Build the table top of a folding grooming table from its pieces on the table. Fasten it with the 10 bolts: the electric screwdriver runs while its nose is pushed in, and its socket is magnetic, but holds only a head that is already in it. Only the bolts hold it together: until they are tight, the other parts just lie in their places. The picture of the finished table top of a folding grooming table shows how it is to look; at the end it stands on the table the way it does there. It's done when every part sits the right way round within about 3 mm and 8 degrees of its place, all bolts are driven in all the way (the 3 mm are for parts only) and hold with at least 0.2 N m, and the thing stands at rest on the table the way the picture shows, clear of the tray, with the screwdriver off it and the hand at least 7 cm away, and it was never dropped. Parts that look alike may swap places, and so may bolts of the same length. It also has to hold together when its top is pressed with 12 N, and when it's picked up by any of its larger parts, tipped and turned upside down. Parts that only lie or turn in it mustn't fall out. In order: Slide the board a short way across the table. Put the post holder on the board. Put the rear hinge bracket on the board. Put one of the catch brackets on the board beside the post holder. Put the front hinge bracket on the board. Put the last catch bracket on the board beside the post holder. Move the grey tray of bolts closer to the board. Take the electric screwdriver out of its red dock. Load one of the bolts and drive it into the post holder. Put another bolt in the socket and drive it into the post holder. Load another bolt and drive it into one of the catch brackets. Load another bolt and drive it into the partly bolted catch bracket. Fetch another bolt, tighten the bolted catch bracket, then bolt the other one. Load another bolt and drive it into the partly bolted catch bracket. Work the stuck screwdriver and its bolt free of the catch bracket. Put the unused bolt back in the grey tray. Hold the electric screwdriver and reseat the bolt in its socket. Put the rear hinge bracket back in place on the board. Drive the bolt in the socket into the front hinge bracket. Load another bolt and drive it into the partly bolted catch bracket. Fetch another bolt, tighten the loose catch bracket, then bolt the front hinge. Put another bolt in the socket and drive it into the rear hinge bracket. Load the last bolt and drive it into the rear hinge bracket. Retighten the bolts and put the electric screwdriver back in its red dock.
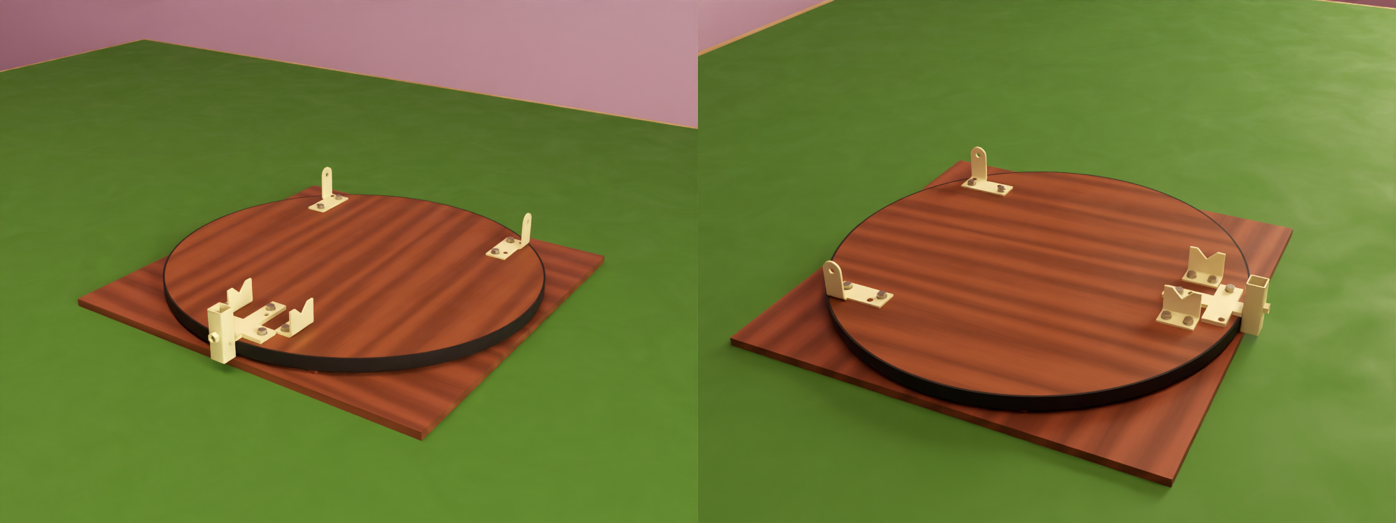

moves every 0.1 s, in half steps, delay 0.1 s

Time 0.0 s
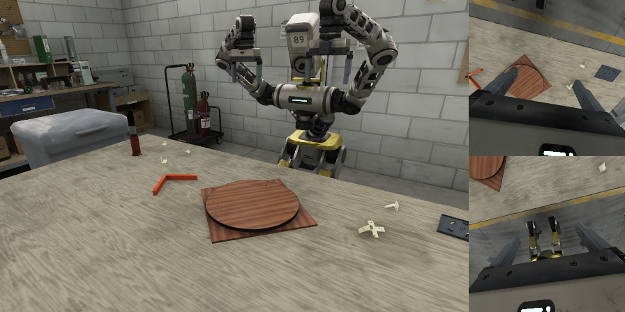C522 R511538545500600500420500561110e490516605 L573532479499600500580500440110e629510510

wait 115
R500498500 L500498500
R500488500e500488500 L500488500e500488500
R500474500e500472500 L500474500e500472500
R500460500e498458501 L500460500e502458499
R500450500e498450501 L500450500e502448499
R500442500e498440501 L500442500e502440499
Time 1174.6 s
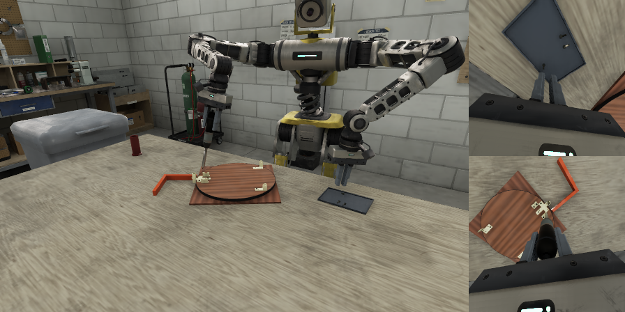C522 R476569491477597497415481550031e464501559 L585613457492600501401492492011e647514459

L504504499499490491500
hold
L500500500500500500500
R502496499498500501500
hold
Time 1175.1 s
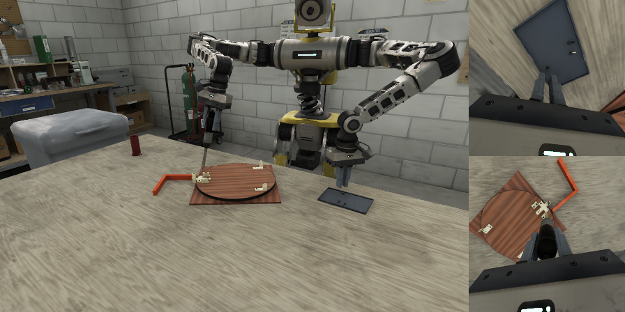C522 R476569491477597497415481550031e464500558 L585614456500600500402500483011e644516458

R500498500
hold
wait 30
R501502502 L501504494
R501508504 L502508486
R502518506 L504516482
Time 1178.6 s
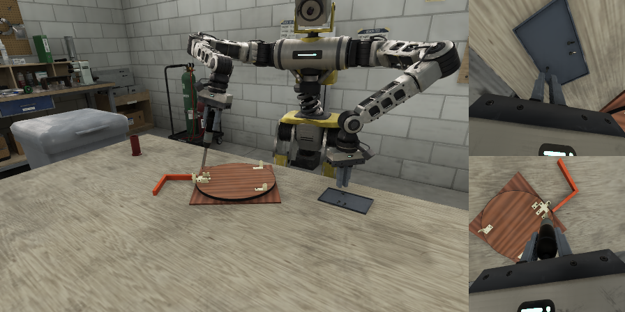C522 R476569491476597496415481550031e464500559 L585614456499600500402499483011e644516458

R505524506 L505524479500498500500
R505526506 L504526485
R501524504 L501522492498500501503
R500516503 L500514497
R500510500 L500508497500500500494
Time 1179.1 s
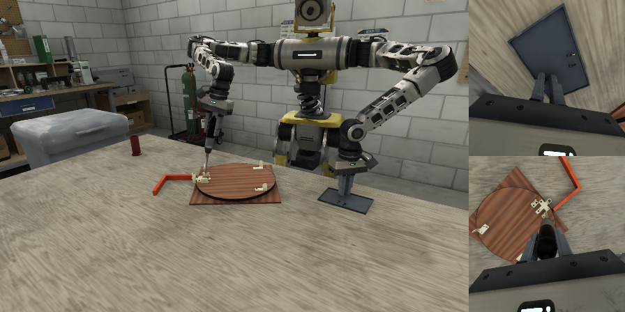C522 R476575492476597496415481550031e463503559 L586619452499600500402499482012e643520458

hold
R497502500502500496500
R487502499502500489500
R477502499501500482500 L500500500
R468502496502500476500 L499496498
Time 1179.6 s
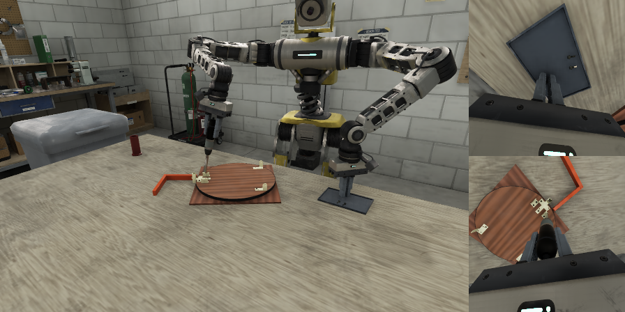C522 R475576492479598497415484550031e463504559 L586620452499600500402499482006e643520458

R462494493502500476500 L496490495
R468496494503500480500 L495492489
R478496497502500486500 L493496488
R487498499 L493502490
L495508494
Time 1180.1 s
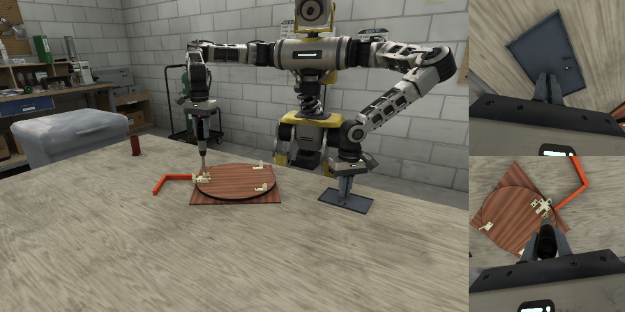C522 R467577491499600500413500550031e462507562 L585619450499600500402499482006e642520458

L498508497
L499506498500500500503
hold
hold
L501496502
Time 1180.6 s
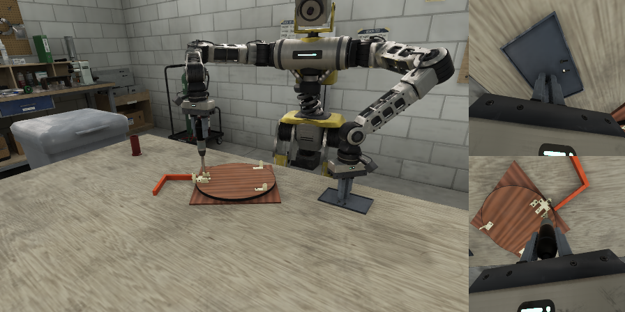C522 R467577491500600499413501550031e462507562 L584620449499600500402499482009e641521458

L501490504
L499480508
L496472515
L496472518
L497478520
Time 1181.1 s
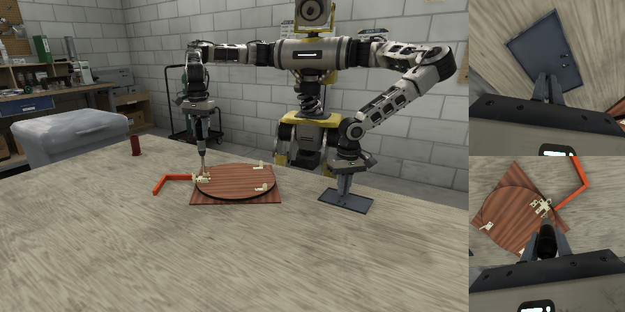C522 R467577491500600499413501550031e462507562 L584616451499600500402499482009e643518458

L498486514
hold
hold
hold
hold
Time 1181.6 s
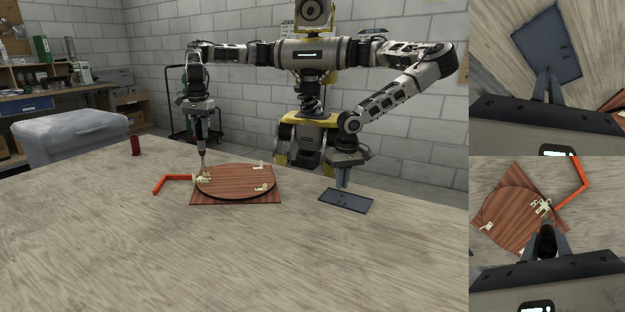C522 R467577491500600499413501550031e462507562 L584613453499600500402499482009e644517458

hold
hold
hold
hold
hold
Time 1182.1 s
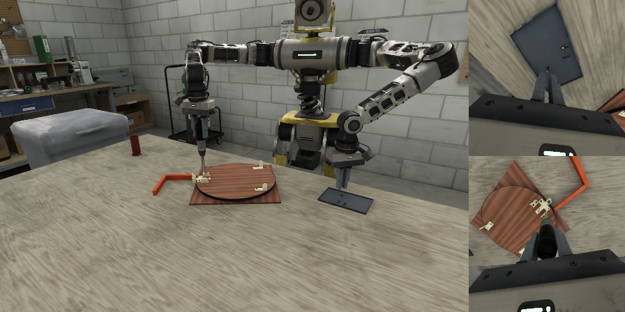C522 R467577491500600499413501550031e462507562 L584613453499600500402499482009e644517458

hold
hold
hold
hold
hold
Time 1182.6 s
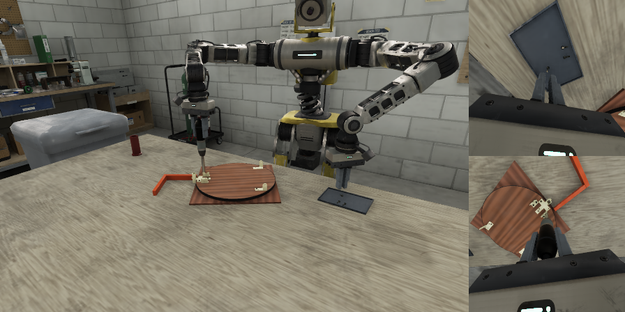C522 R467577491500600499413501550031e462507562 L584613454499600500402499482009e644517458

hold
hold
hold
hold
hold
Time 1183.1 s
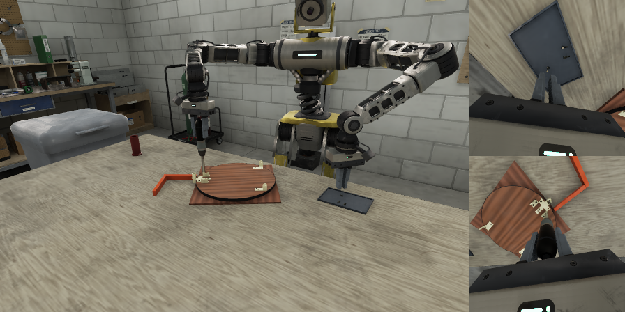C522 R467577491500600499413501550031e462507562 L584613454499600500402499482009e644517458

hold
hold
hold
hold
R499500498 L500506500
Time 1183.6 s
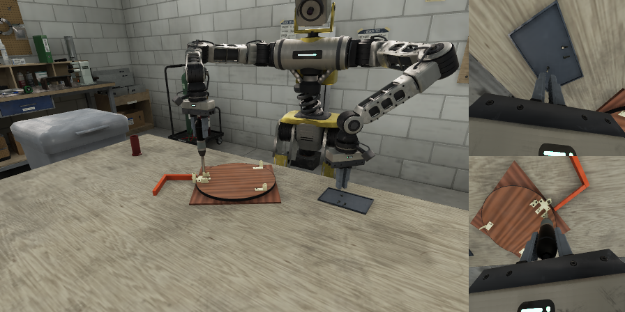C522 R467577491500600499413501550031e462507562 L584613454499600500402499482009e644517458

R500502500 L500514500
R500504500 L497522500
R500506500 L497528500
R500510500 L500526500
R500512500 L501520502
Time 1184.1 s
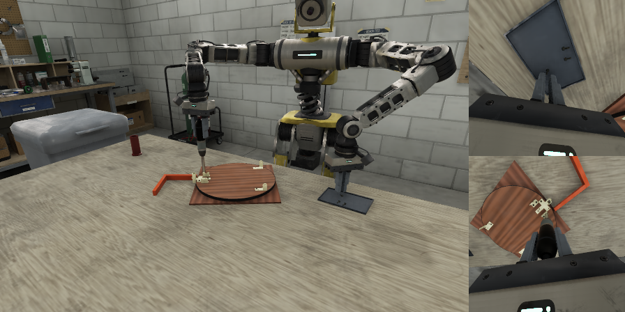C522 R467577491500600500413500550031e462507562 L583617453499600500402499482009e642519458

L500510500
L500504500
hold
L500500500500500500503
L500502500500500500503
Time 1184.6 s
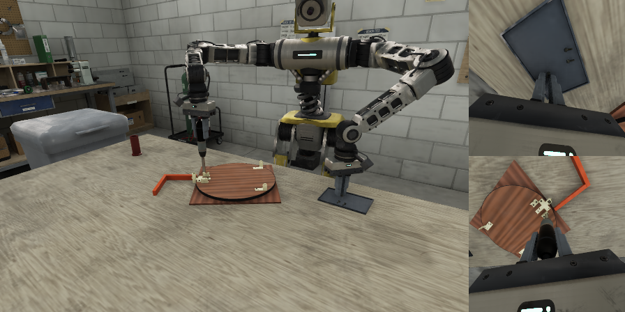C522 R467577491500600500413500550031e462508561 L584620454499600500402499482009e641521458

R497508500 L500502500502500499495
hold
hold
R498508501 L499502498
L499502498501500502495
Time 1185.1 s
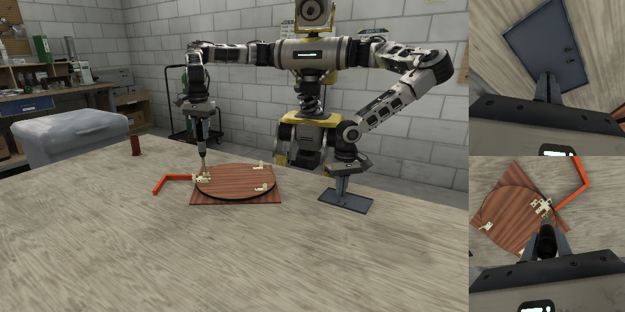C522 R467578491500600500413500550031e462508561 L584620454500600501402500482004e641521458

R497508500
hold
hold
R499508498
R500506500
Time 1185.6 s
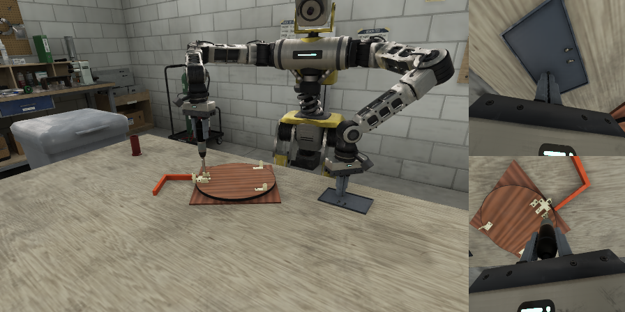C522 R467578491500600500413500550031e462508561 L584620454499600501402499482002e641521458

hold
R498508501
R497508502
hold
R496506501
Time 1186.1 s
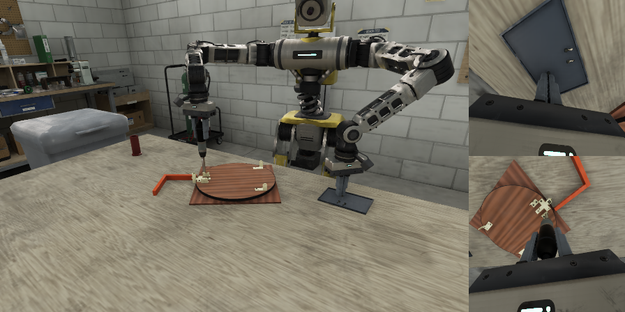C522 R467578491500600500413500550031e462508561 L584620454499600501402499482002e641521458

R496506498
hold
R499506498
hold
R500508500
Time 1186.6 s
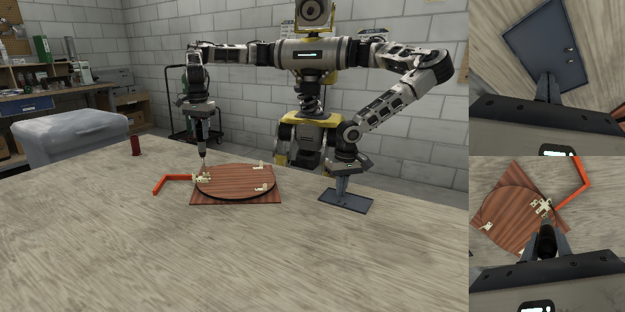C522 R467578491500600500413500550031e462508561 L584620454499600501402499482002e641521458

hold
hold
hold
hold
hold
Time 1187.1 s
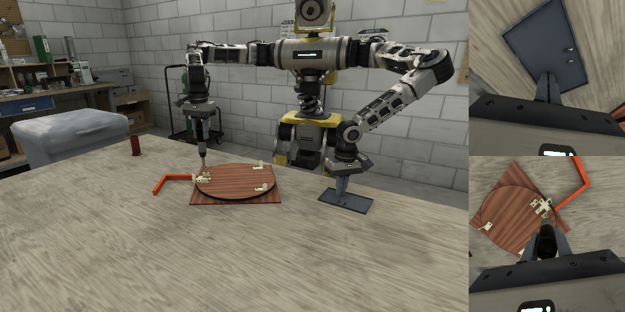C522 R467578491500600500413500550031e462508561 L584620454499600501402499482002e641521458

hold
R498504501
hold
R498502501
R499500498
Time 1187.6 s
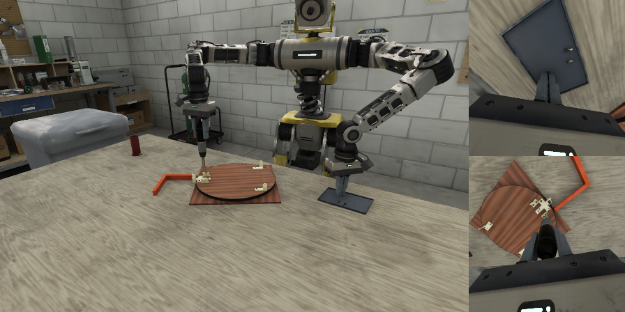C522 R467578491500600500413500550031e462508561 L584620454499600501402499482002e641521458

hold
R500500500
hold
hold
hold
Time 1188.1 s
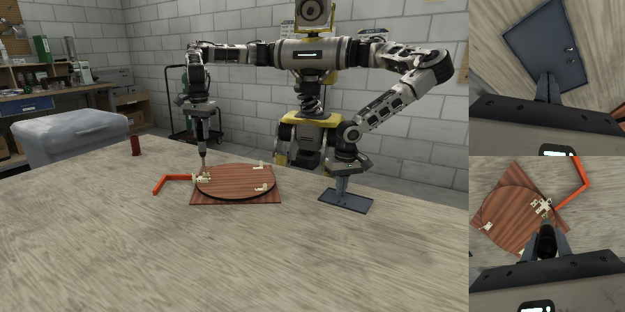C522 R467578491500600499413500550031e462508562 L584620454499600501402499482002e641521458

hold
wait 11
L500500500
R497502500 L500496500
R497504500 L500490500
R500508500 L500480500e502482499
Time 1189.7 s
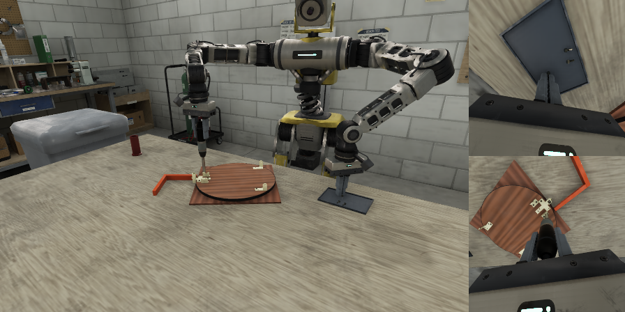C522 R467578491500600500413500550031e462508562 L584620454499600501402499482002e641521458

R500510500 L498472501500504503500
R499510498 L498466504499512508500
R497512500 L495468506499522516500
L490476507500534524500
R498510501 L488484511501544532500
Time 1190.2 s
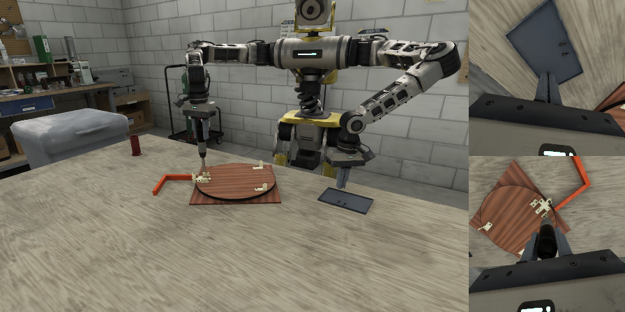C522 R467578491500600500413500550031e462508561 L583613454493600501401493490002e646516459

R498512501 L487488512500548537500
L485488513495550541500
L484490512491550541500
L485490513486548542500
R500512500 L484488512483546542500
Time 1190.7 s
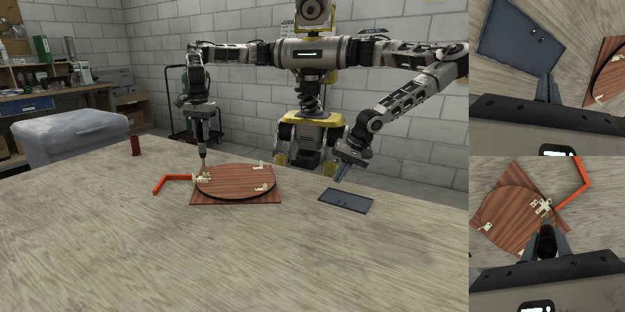C522 R467579491500600500413500550031e462508561 L580609458462592508414461533002e660518464

L485488513479546543500
L485488513477544544500
R498510501 L488488514475542543500e543548538
L488486511472538543500e542558544
L491486511469534542500
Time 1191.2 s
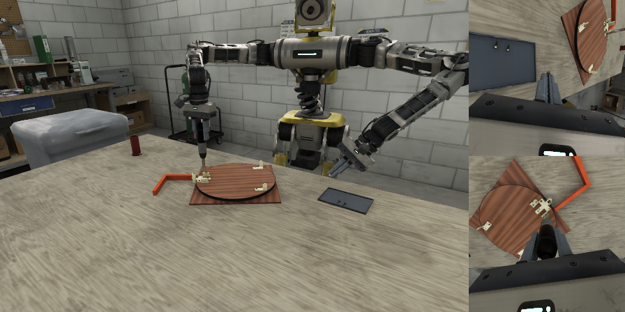C522 R468579491500600500413500549031e462508561 L576605461433573513454445570002e671526471

L490486510467532544500
L488486511466530545500
L489484513464526546500
L489482513460524547500
L489484513458522548500
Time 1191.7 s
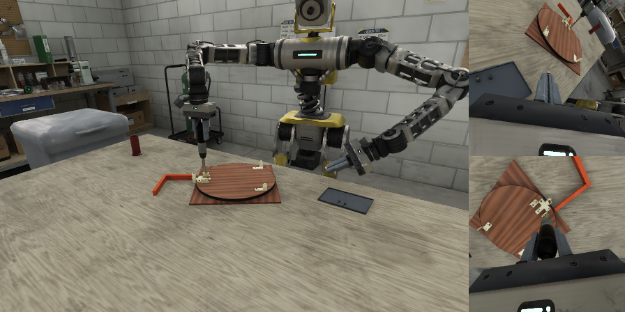C522 R468579491500600500413500550031e462508561 L574602464413547517497460592002e677538481

L487484512460518547500
L479484513467512539500
L472486513472508530500
L465492510483504517500
L463496507491502509500
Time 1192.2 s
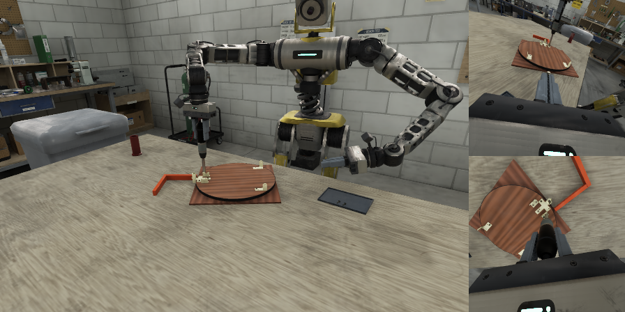C522 R468579491500600500413500550031e462508561 L569597468404518520519495598002e676551489

R500508500 L472498503
L482498503
R500504500
R500502500
R500502500
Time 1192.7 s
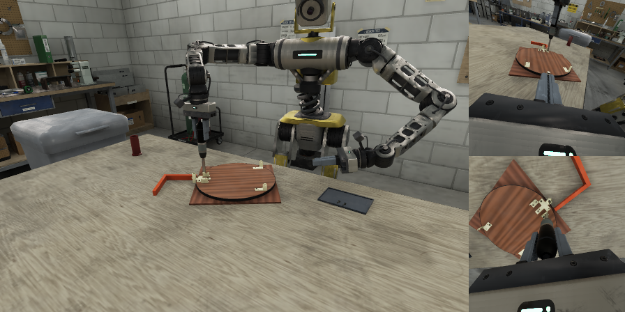C522 R468578491499600500413500550031e462508561 L563596469403515520520500598002e673555488

R500502500
hold
hold
hold
hold
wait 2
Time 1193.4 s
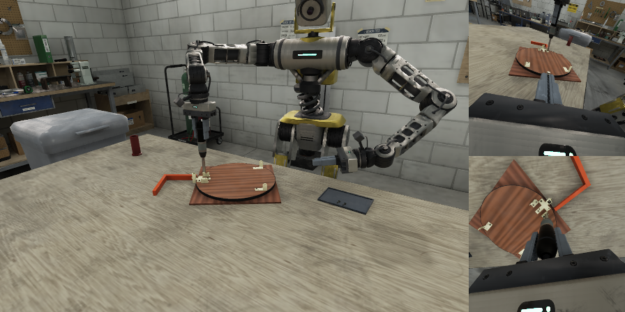C522 R468578491499600500413500550031e462508561 L563596469403515520520500598002e673555488

hold
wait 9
R500500500
R500496500
R503490500
R507484500500500503500
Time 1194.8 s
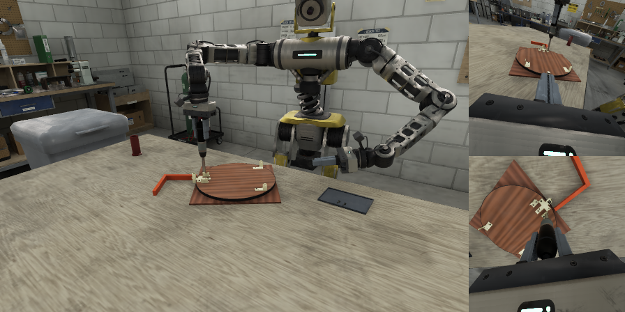C522 R468578491499600500413500550031e462508561 L563596469403515520520500598002e673555488

R514482499
R517490500
R513500501502500499500
R507506500
R504510499
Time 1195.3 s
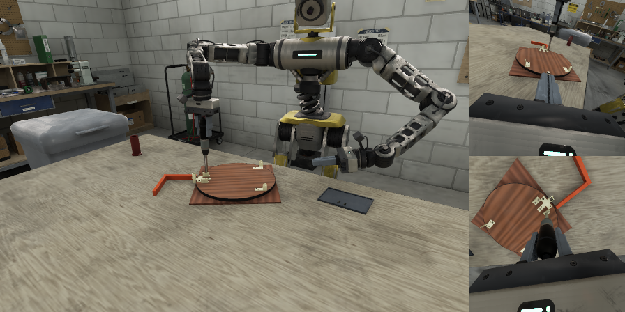C522 R471576491498600500413499550031e462507561 L563596469403515520520500598002e673555488

R502510499499500498500
R502512499
R500514500
R500514500
R501514502e500498497
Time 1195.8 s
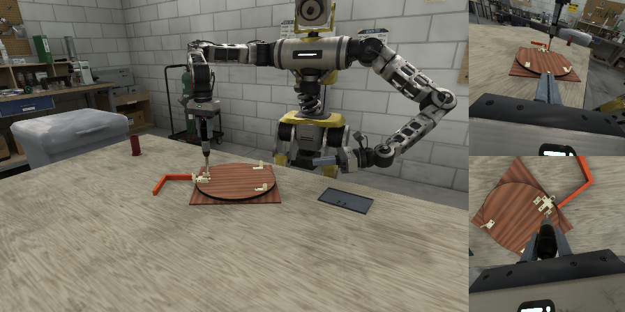C522 R471577491499600500413499550031e462507561 L563596469403515520520500598002e673554488

hold
R502514499
hold
hold
R500514500
